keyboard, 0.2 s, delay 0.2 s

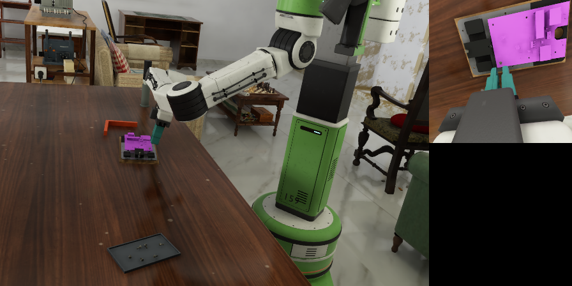R -143 568 1428, -22 97 -5, -20 0 98, 10. Base. Camera 629, 5 36 93, 99 -13 0

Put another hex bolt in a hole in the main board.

-
